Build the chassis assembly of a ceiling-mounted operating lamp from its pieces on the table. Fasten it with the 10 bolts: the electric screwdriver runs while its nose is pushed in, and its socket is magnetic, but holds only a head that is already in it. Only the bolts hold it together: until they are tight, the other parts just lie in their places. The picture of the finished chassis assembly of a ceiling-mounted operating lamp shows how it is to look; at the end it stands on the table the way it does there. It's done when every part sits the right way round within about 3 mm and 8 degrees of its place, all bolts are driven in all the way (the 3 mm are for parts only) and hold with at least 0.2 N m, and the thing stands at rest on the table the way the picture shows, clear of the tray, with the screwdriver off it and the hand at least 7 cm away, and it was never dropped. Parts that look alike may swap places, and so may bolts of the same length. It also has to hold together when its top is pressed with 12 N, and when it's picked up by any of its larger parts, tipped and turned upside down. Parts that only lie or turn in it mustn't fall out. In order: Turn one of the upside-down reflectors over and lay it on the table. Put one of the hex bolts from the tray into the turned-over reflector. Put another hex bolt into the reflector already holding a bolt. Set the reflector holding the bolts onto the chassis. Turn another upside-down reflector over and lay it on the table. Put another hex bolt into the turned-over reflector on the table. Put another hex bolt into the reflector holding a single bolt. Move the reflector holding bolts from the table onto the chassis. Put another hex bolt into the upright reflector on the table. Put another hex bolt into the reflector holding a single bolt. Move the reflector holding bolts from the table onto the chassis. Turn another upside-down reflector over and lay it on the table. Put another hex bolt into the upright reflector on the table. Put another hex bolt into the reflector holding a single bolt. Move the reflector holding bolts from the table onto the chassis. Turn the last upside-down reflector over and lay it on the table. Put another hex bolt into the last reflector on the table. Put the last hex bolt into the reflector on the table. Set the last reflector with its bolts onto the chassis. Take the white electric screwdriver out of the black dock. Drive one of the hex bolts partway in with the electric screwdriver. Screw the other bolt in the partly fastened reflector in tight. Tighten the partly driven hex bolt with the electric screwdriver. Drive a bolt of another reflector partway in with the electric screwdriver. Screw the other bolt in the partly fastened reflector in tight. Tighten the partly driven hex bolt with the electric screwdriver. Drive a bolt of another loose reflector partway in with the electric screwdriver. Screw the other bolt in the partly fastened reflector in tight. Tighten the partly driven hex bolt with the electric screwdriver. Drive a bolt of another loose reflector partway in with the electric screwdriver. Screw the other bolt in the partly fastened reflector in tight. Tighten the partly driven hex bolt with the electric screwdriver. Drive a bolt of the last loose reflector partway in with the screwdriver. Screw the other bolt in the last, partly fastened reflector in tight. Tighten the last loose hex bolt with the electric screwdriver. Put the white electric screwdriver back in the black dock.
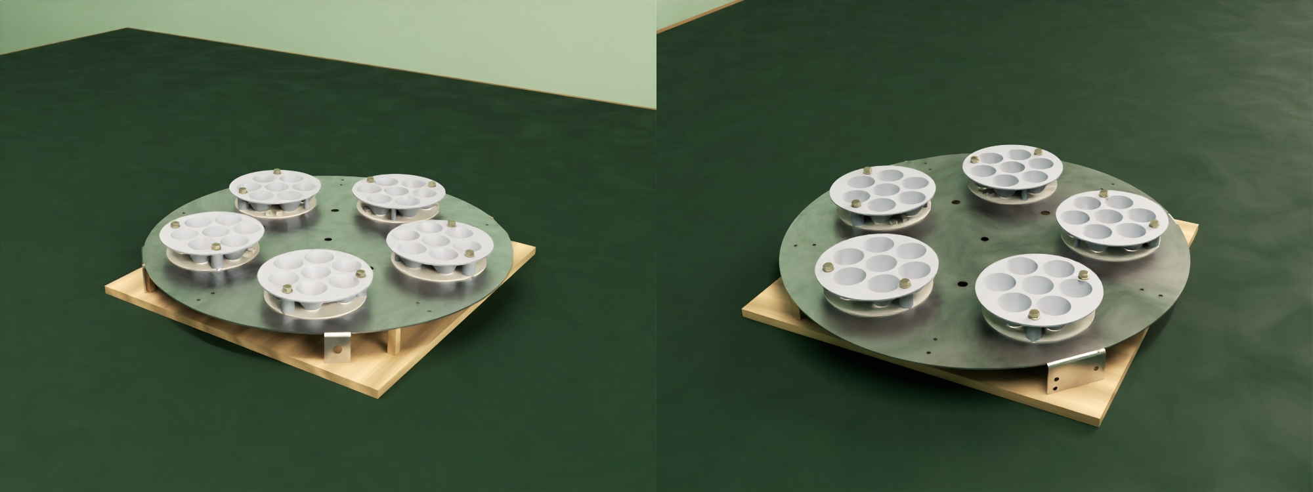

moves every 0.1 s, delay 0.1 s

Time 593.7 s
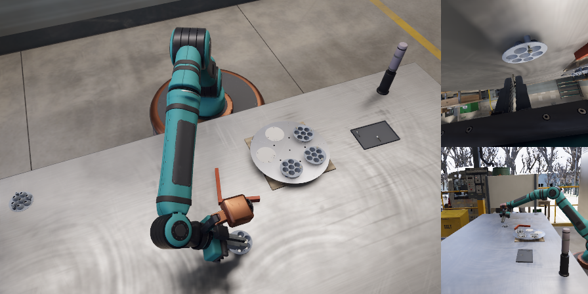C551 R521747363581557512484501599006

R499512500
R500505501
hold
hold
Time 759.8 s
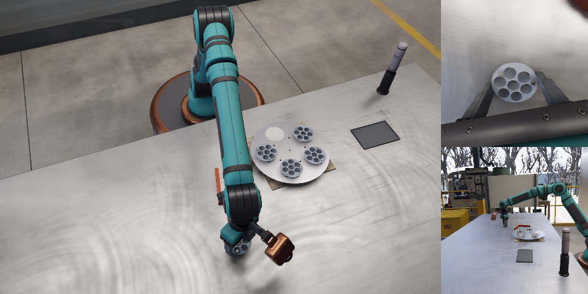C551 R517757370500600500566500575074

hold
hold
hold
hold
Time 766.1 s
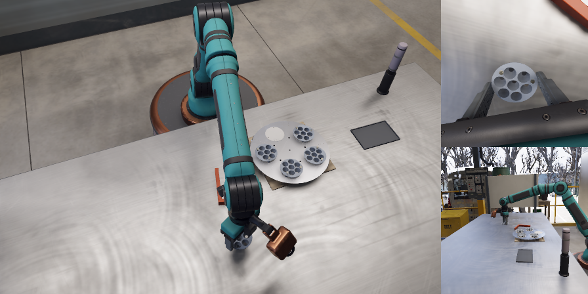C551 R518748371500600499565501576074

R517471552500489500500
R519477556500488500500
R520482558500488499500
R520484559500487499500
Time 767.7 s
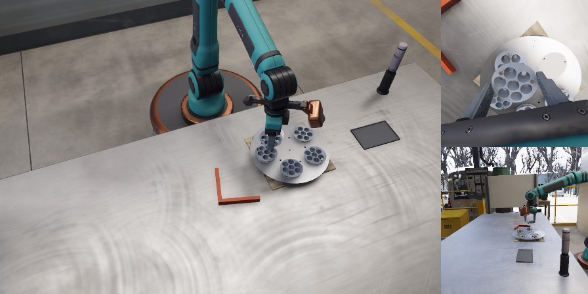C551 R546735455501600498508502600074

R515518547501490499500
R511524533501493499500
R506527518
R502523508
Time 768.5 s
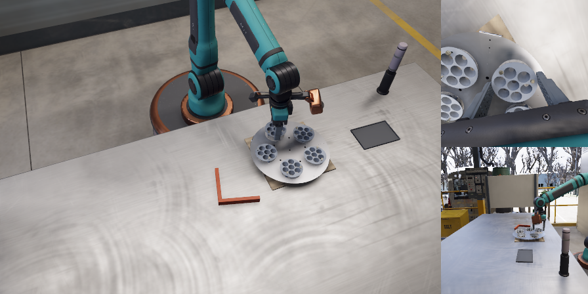C551 R552747471502600499496501600074

hold
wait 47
R499500501
R499500500499500501500
R499501500
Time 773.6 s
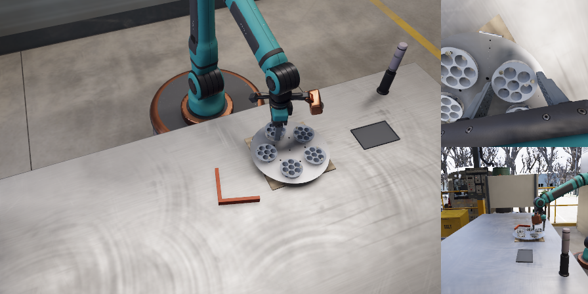C551 R552748471502600499496501600074

R500501501
R500501501
hold
R499501501
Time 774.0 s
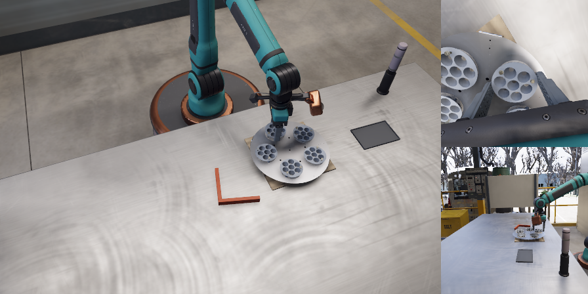C551 R552748471501600498496502600074

R499501501
R499502501
R499502501
R499503501
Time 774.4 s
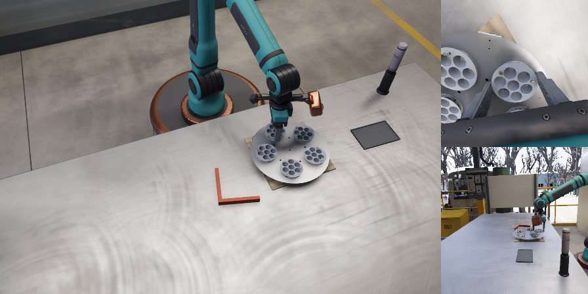C551 R552749471501600498496502600074

R499503501
R499503500
hold
hold
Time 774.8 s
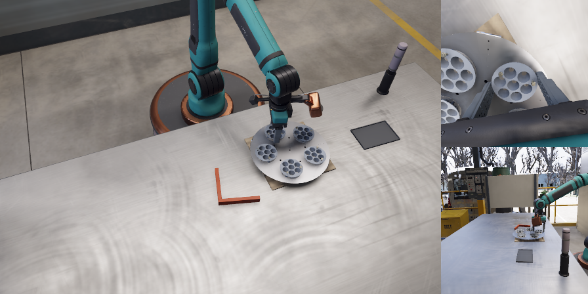C551 R552750471501600498496502600074

R500500501
hold
hold
hold
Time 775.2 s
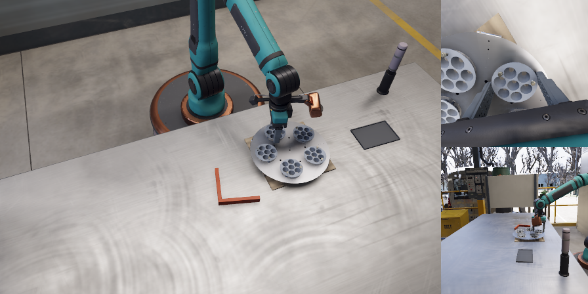C551 R552750471501600498496502600074

hold
hold
hold
hold
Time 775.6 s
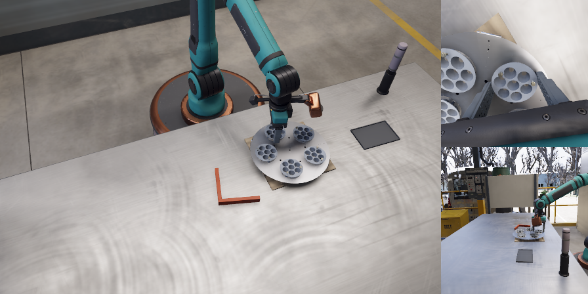C551 R552750471501600498496502600074

hold
hold
hold
hold
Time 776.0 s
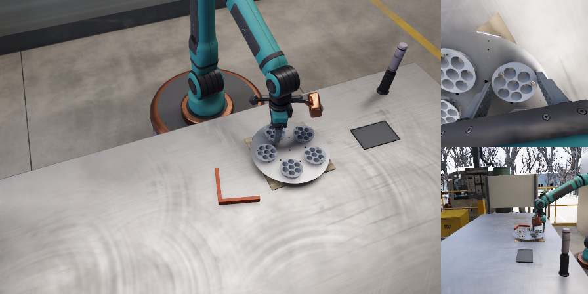C551 R552750471501600498496502600074

hold
hold
hold
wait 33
R499500501500500500514
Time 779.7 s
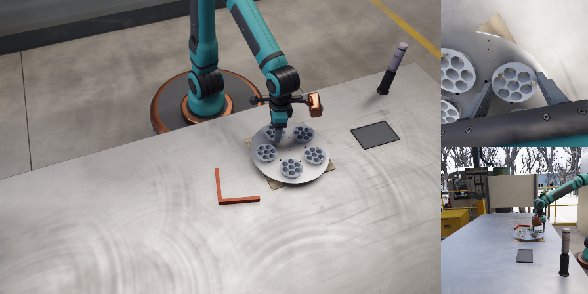C551 R552750471501600498496502600074

R499500501500500500510
hold
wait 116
R500496501
R500491500
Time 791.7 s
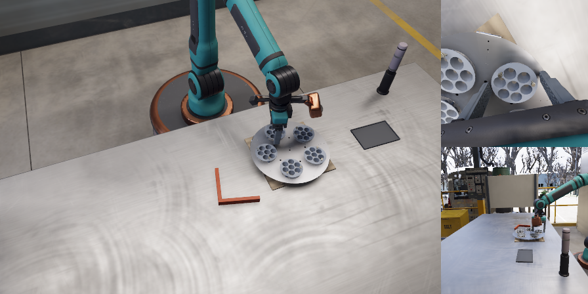C551 R552751471501600498496502600084

R500482501
R500472501
R506464505500501500503
R519462512500504500500
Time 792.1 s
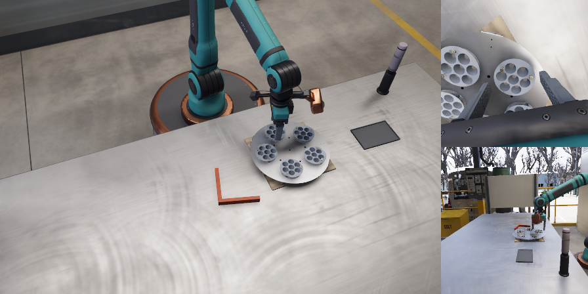C551 R552742471501600498496502600087

R533465520500506500494
R544470525500507500500
R548474527500508500500
R550477528500509499500
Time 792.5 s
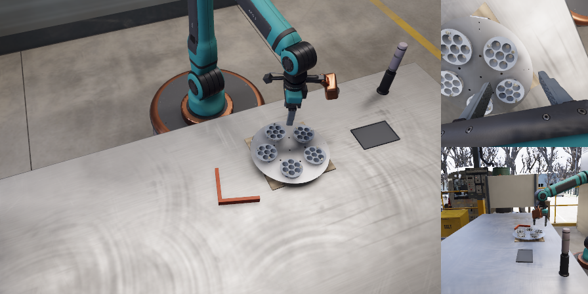C551 R566731479500600498505502600081

R550478528500509499497
R549478529501508499507
R550477529501508499500
R550477528501509499500
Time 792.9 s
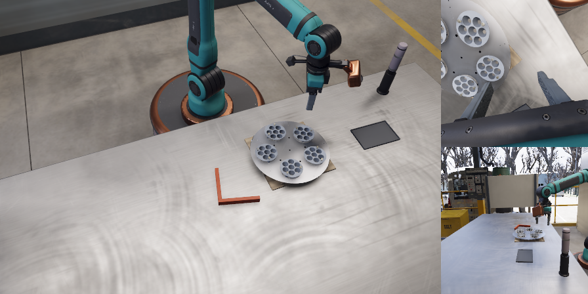C551 R584723489500600498515502599078

R551477527500509499496
R551478527500509500500
R552478528500508500495
R551479528501508499500
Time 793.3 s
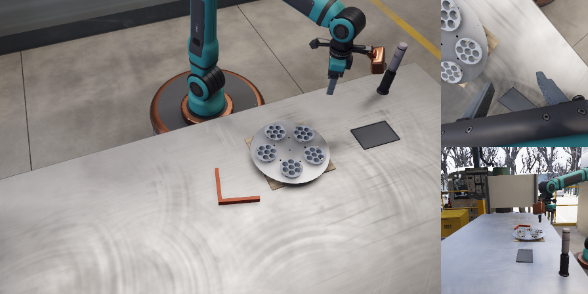C551 R602716498500600498526502596072

R550479528501508499500
R549478528501509499500
R550477529500509499497
R550477529500509499507
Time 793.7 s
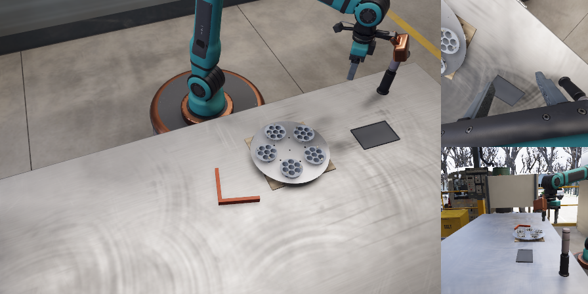C551 R620708508500600499536501593069

R550478529501508500500
R549477529501508500500
R550477529501508500497
R550477529500509499500
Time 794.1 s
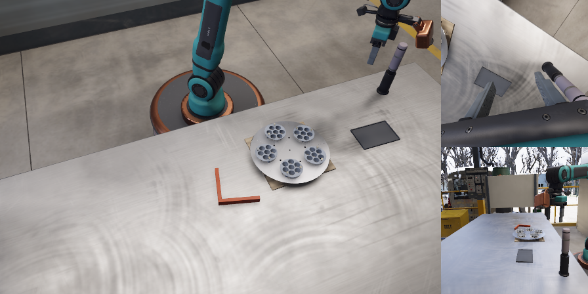C551 R636701517500600499545501589069

R550477528500509499500
R550478527500509499500
R548481527501508500496
R544489525501507500500
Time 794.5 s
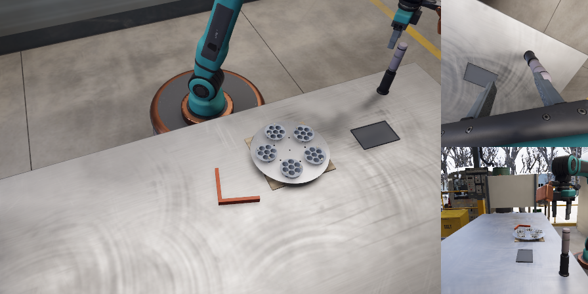C551 R657693528501600499555500583062

R536499521500506500500
R522512514500504499500
R510519508
R502518503
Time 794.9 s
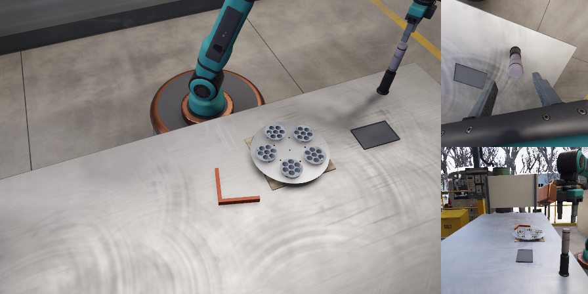C551 R666696534501600500560500580062

R500512502
hold
hold
R499499501
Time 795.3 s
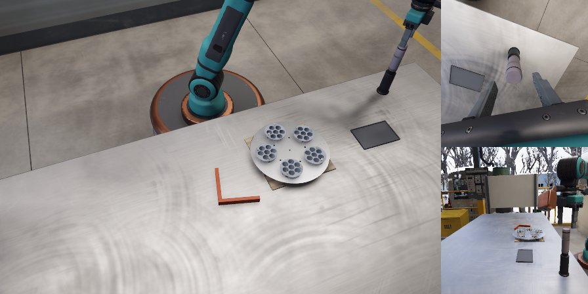C551 R667699534501600500560500580062

hold
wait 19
R499501501500500500496
R498506501
R497514502500500500494
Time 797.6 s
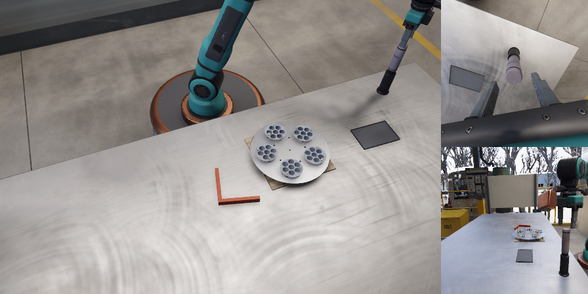C551 R667700534501600500560500580058

R497522502
R497528502
R498531502
R499530501500500500497
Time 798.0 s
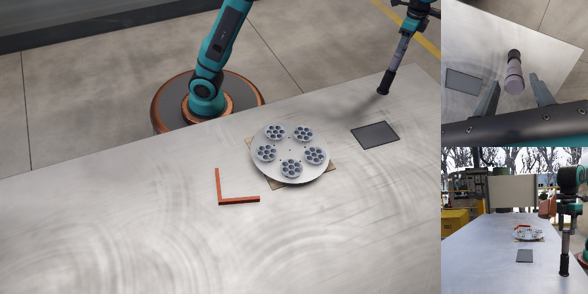C551 R666710534501600500560500580052

R499527501
R499521500
R499514501
R499507501
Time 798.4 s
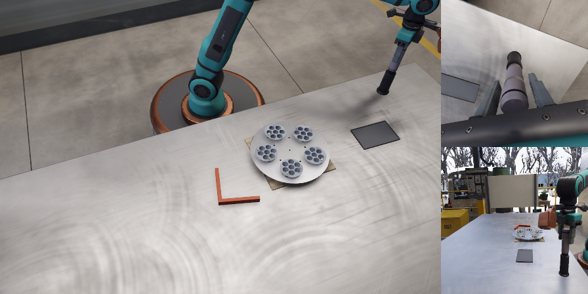C551 R666718534501600500560500580049

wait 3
R499499501500500500460
R499499501500500500460
R499499501500500500460
hold
hold
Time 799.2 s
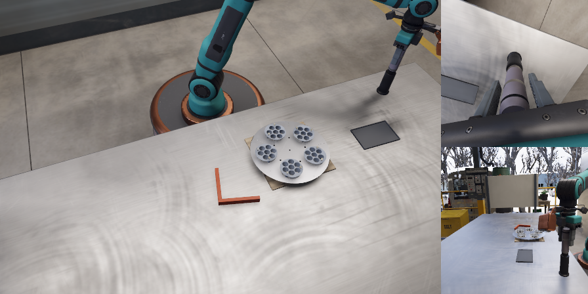C551 R666720534501600500560500580049

hold
R499498501500500500460
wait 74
R499495501
R499489501
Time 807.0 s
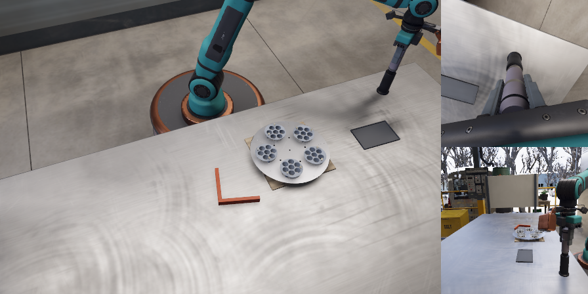C551 R666720534500600500560500580033

R499478501
R499467501
R499456501
R499446501
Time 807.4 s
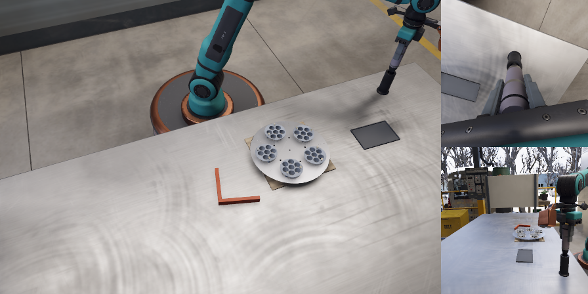C551 R666712534500600500560500580033

R498440500
R497437500
R488447493
R474465482
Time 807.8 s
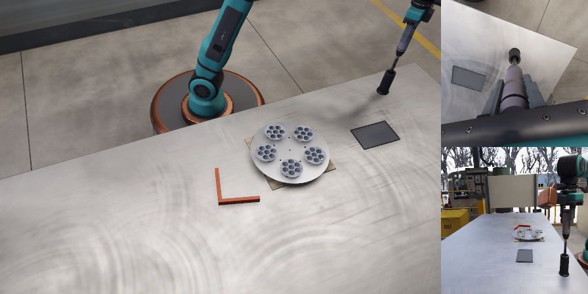C551 R666692534501600500560499580033

R460484472
R452496466
R450502465499500500500
R450505465
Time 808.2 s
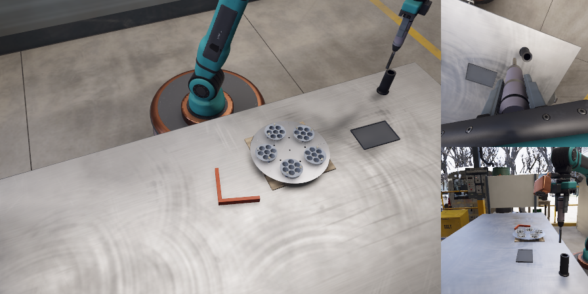C551 R652686523501600501560499580033

R450505465
R450505466
R450505465
R450505465
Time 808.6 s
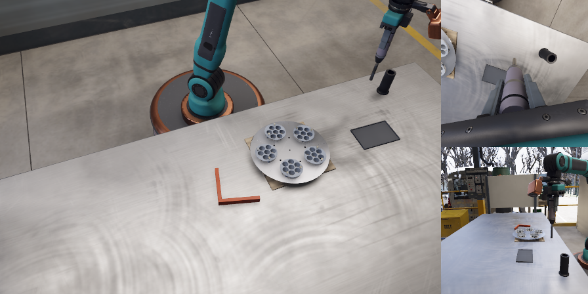C551 R635689511501600500560500580033

R450505464
R451505465
R451505465
R451504464
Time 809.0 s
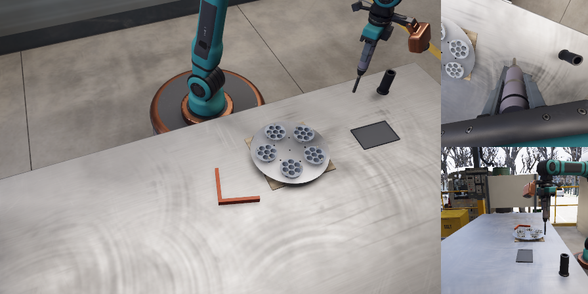C551 R617692497501600500560500580033

R450504464
R450504464
R451505465
R451505465
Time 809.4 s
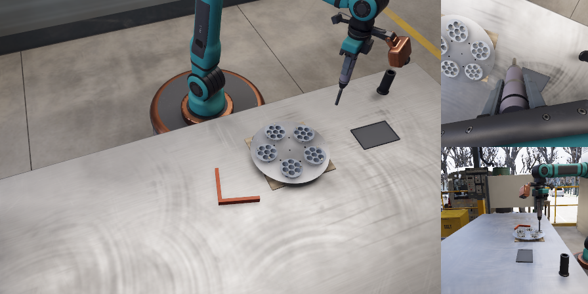C551 R602694486501600500560500580033

R455509469499500500500
R463516475
R476522484
R488524492
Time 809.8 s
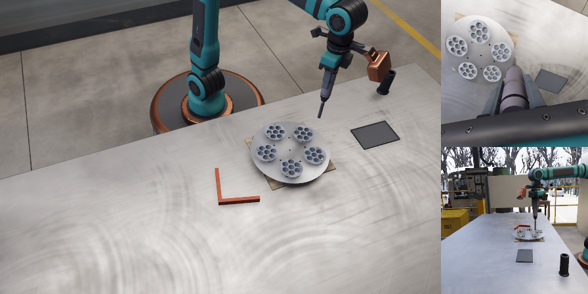C551 R585699473501600499560500580033

R496519498
R499511501
R499504501
R499500501
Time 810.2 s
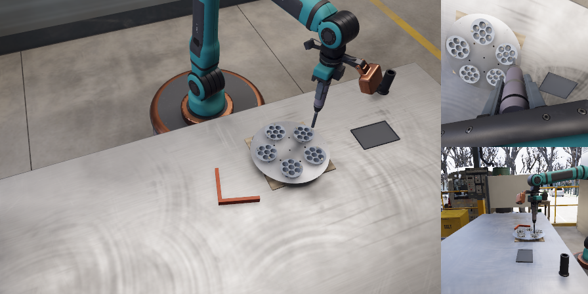C551 R583706472501600499560500580033

R499499501
hold
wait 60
R499498501
R499500501
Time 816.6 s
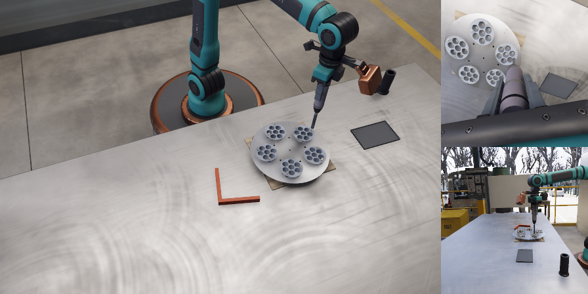C551 R583706472501600499560500580033

R499502502
R499503502
R499502502
hold
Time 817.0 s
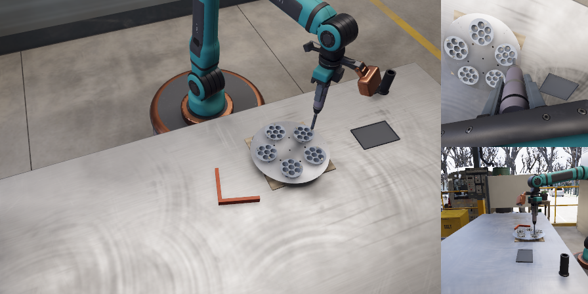C551 R583708472501600499560500580033

R499500501
R499500501
R499500501
R499500501
